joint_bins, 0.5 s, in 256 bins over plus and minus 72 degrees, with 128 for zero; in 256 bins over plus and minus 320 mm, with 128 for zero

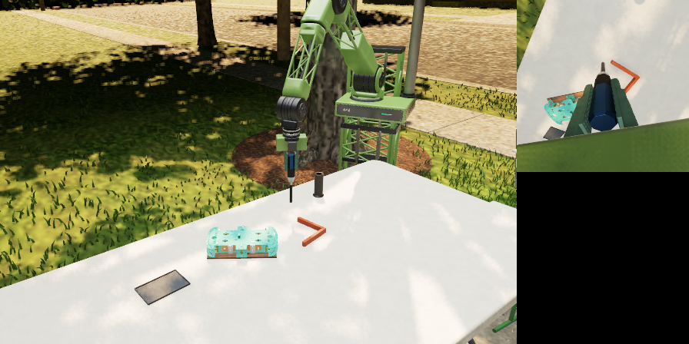R joints 5 50 98 1 33 -33, 901 -66 975, 1 0 -100, -47 88 0, 28. Torso joints 786. Base. Camera 2278 525 1641, -81 -43 -41, -46 89 -2

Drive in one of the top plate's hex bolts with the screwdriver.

128 128 128 128 128 128 36 128 177 102 134
